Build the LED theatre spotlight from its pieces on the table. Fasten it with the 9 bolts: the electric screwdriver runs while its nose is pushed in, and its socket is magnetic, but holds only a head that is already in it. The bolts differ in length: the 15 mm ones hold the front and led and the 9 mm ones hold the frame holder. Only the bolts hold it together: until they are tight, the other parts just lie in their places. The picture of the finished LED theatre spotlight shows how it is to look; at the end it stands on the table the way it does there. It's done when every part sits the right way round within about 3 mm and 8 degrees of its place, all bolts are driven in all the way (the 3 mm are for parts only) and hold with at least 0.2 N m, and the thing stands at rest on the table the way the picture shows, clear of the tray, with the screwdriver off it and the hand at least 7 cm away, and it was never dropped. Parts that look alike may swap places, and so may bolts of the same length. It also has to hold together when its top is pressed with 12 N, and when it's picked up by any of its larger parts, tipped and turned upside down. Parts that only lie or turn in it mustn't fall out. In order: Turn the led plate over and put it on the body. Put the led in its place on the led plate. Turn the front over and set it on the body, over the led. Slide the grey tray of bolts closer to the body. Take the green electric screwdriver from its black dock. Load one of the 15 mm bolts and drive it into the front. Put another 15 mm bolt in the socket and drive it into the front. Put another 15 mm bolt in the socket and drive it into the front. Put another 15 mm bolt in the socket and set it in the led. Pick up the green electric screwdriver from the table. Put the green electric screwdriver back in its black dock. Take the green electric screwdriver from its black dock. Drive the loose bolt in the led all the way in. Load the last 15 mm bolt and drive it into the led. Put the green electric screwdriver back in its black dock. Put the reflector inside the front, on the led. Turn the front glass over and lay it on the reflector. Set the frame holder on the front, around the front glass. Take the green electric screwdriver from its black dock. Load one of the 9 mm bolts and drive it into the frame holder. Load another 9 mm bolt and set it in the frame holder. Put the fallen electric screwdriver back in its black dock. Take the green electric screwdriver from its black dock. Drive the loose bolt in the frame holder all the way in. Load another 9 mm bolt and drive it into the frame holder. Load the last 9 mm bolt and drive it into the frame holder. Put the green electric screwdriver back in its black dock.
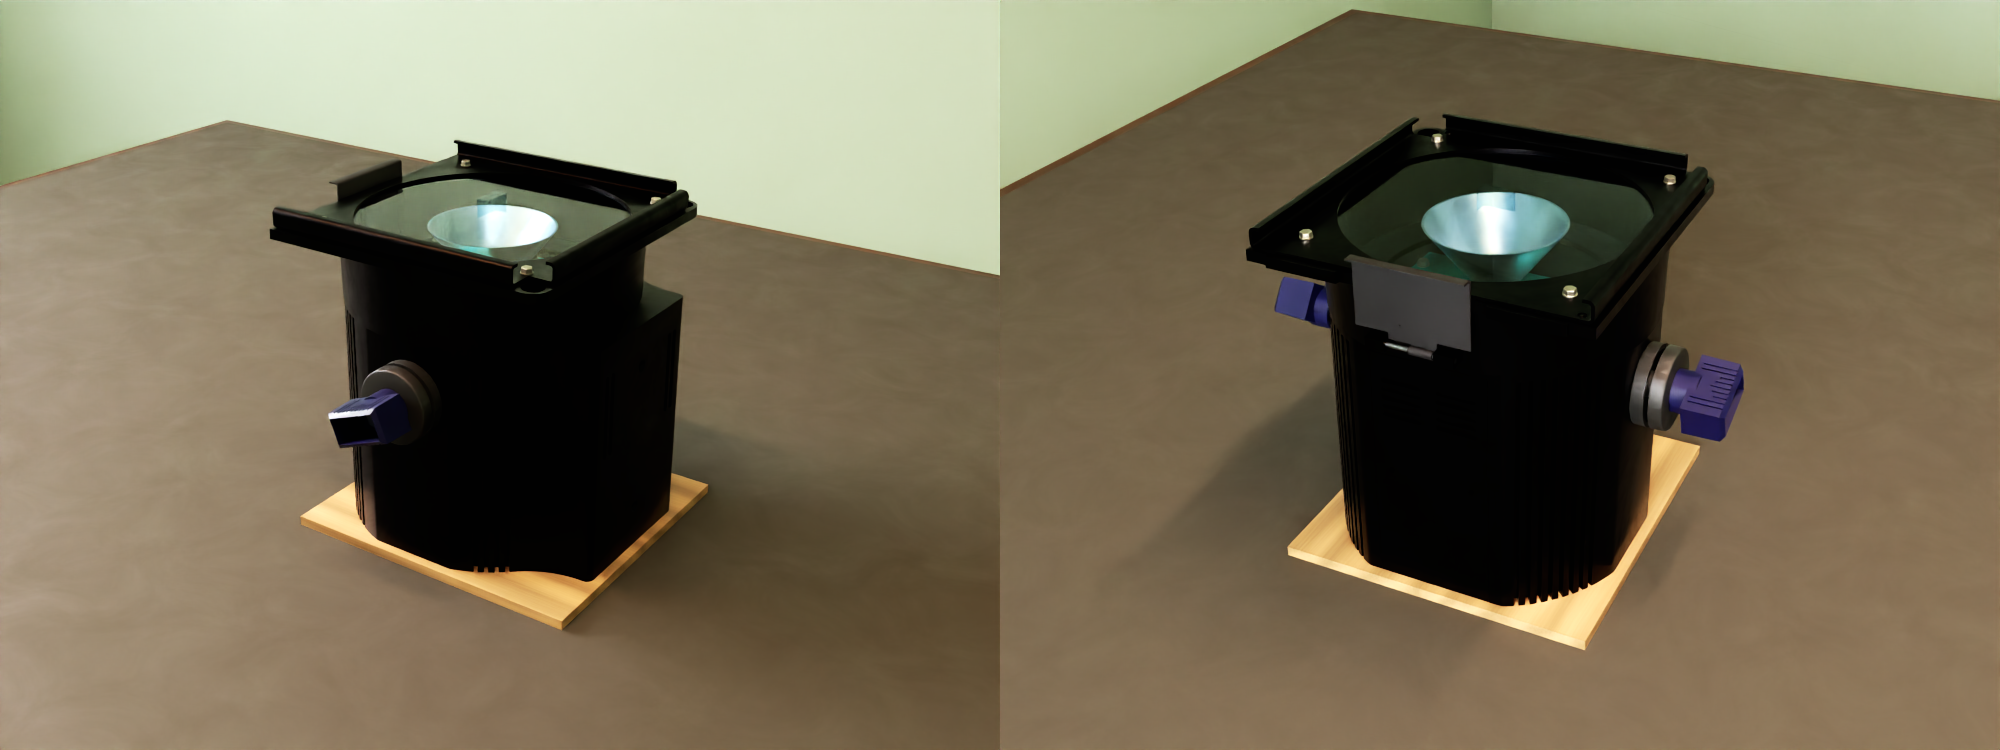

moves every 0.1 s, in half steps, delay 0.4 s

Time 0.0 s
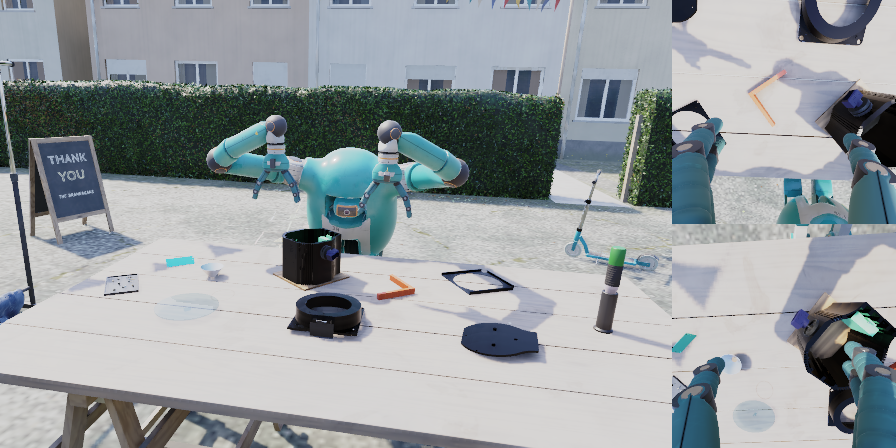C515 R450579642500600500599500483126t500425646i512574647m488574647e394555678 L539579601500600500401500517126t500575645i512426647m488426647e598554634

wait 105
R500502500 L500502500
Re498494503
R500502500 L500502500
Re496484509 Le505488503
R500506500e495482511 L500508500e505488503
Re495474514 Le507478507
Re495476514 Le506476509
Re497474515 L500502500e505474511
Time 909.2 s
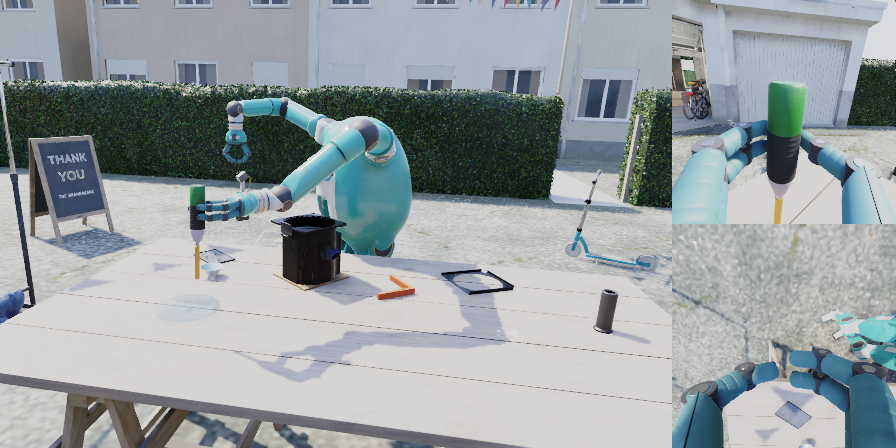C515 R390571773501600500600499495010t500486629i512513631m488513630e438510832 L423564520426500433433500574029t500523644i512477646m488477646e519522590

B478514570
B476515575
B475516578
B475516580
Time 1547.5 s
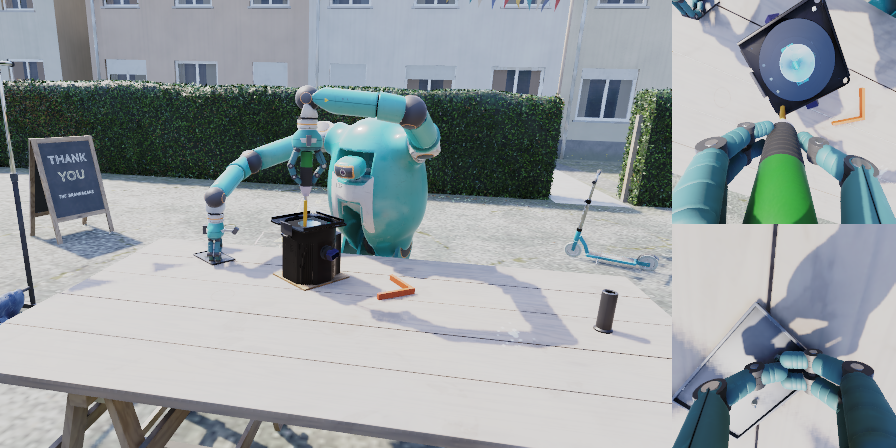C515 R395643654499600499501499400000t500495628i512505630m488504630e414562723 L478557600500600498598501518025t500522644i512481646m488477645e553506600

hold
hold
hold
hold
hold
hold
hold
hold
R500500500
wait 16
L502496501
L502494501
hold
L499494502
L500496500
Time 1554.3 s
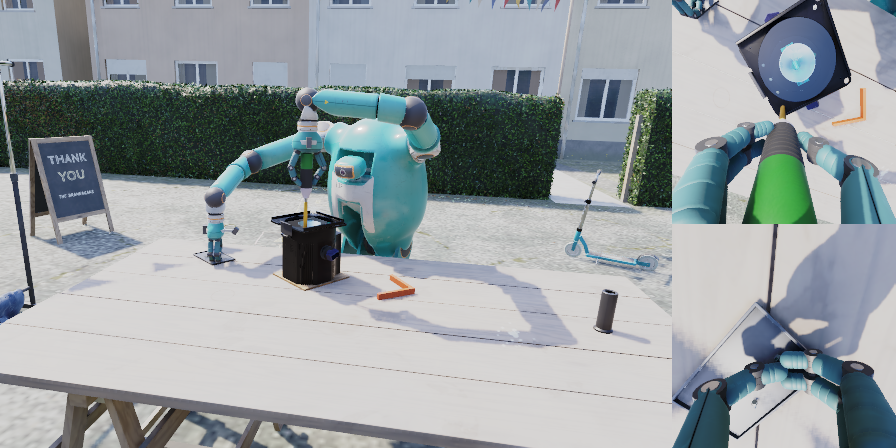C515 R395643654499600499501499400000t500495628i512505630m488504630e415562723 L479558600500600498598501518025t500522644i512481646m488477645e553506599

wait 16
L500504500t500487496i500506498m500513496
L500506500t500497499i500502499m500503499
Lt500501500i500499500m500499500
Lt500501500i500499500m500499500
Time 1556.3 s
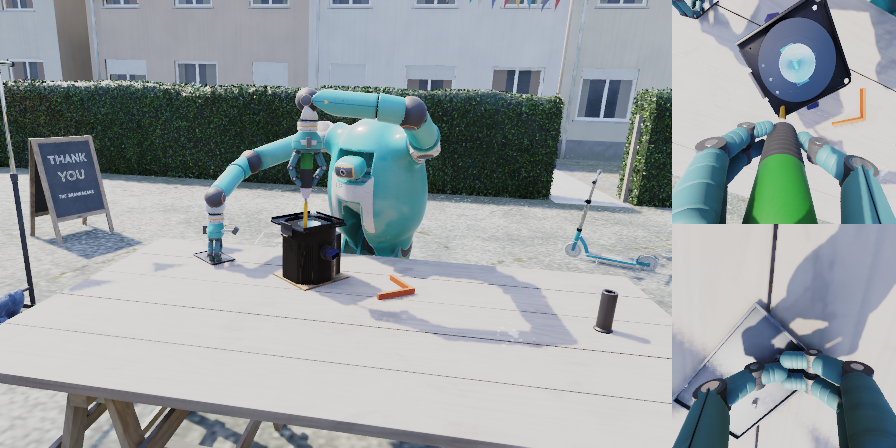C515 R395643654499600499501499400000t500495628i512505630m488504630e415562723 L479558600500600498598501518025t500522644i512481646m488477645e553506599

hold
hold
hold
Lm500501500
hold
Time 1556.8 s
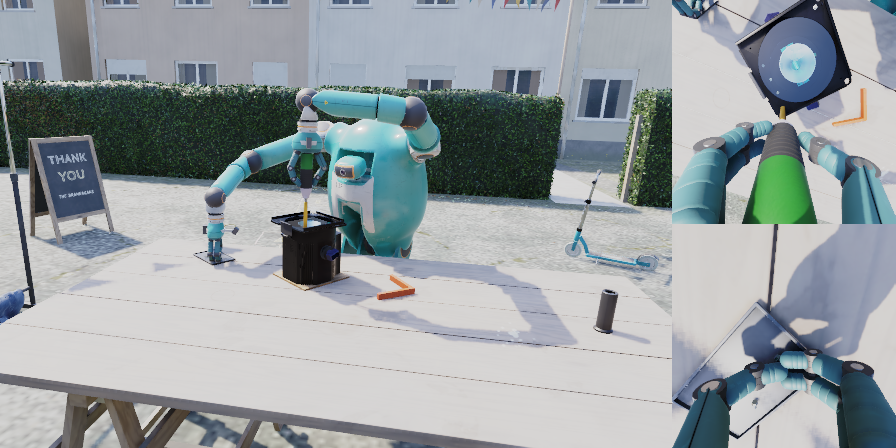C515 R395643654499600499501499400000t500495628i512505630m488504630e415562723 L479558600500600498598501518029t500524645i512480646m488475646e553507599

hold
L498502499
Lm500502500
hold
Lt500499499
Lt500503499i500496500m500497499
Lt500504500i500495501m500497500
Lt500504500i500496500m500496500
Lt500503501i500496501m500499501
Li500496500
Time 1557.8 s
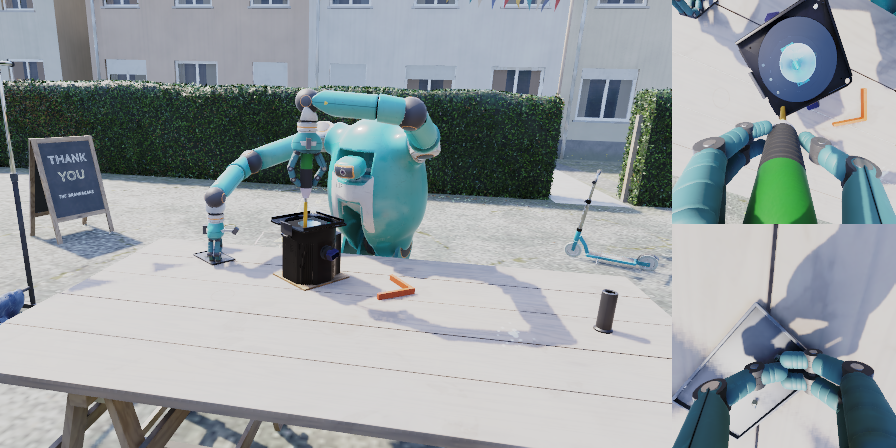C515 R395643654499600499501499400000t500495628i512505630m488504630e415562723 L478559600500600498598501518030t500524644i512479646m488475646e553507599

Lt500502501m500500501
Li500498500
hold
hold
hold
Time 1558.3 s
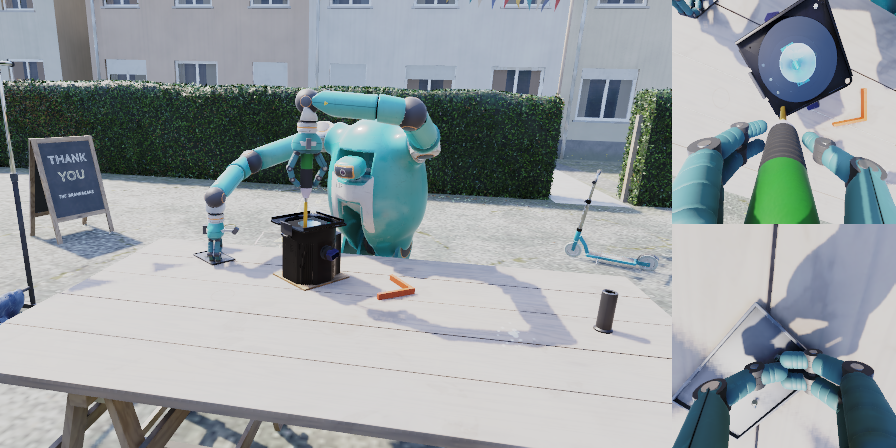C515 R395643654499600499501499400000t500495628i512505630m488504630e414562723 L478559600500600498598501518039t500529645i512473646m488472646e553507599

hold
hold
hold
hold
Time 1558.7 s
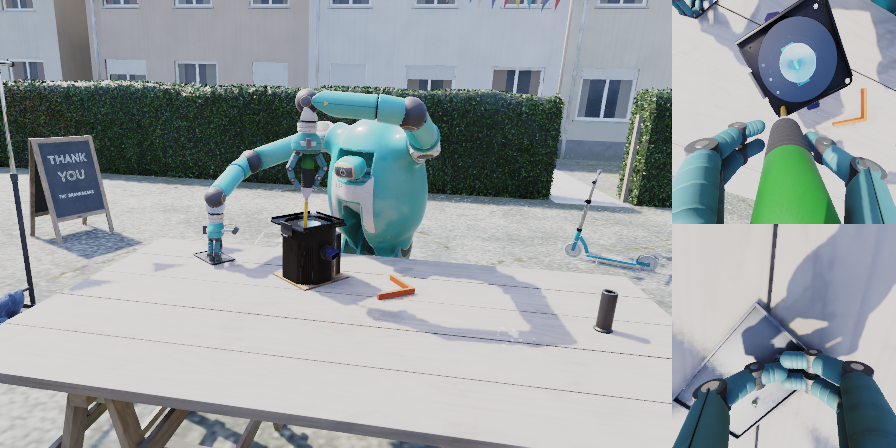C515 R395643654499600499501499400000t500495628i512505630m488504630e414562723 L478559600500600498598501518041t500530645i512472646m488471647e553507599

hold
hold
hold
hold
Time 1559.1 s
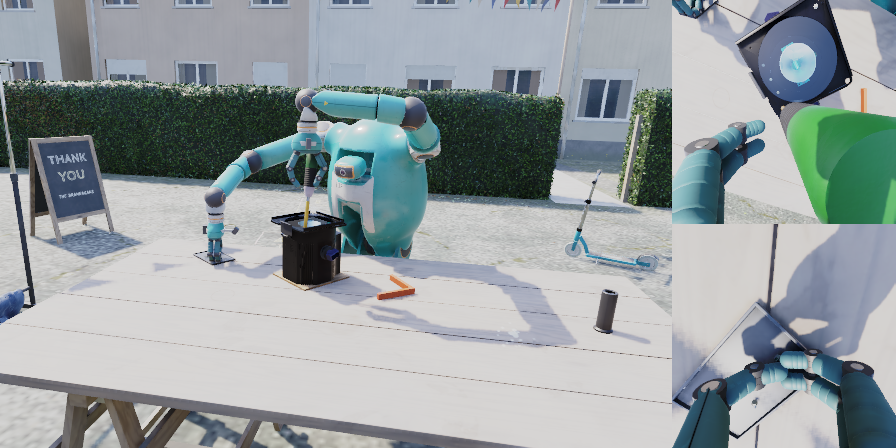C515 R395643654499600499501499400000t500495628i512505630m488504630e415562723 L478559600500600498598501518041t500530645i512472646m488471647e553507599

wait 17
L501500498498500499500
L502500497496500499500
L501500498496500499500
hold
hold
hold
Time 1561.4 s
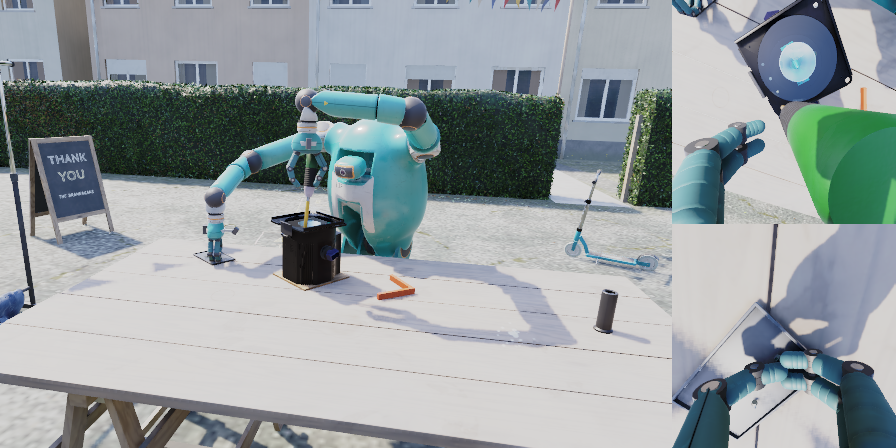C515 R395643654499600499501499400000t500495628i512505630m488504630e415562723 L479559600500600497598501518041t500530645i512472646m488471647e553507599

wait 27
L501500498497500500500
L501500496496500499500
L500500497496500499500
hold
hold
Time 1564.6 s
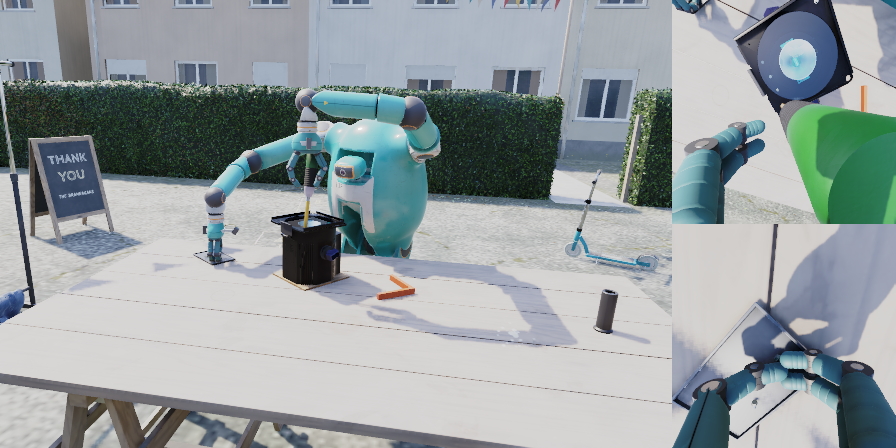C515 R395643654499600499501499400000t500495628i512505630m488504630e415562723 L479559600500600495598501518041t500530645i512472646m488471647e553506599

hold
hold
hold
hold
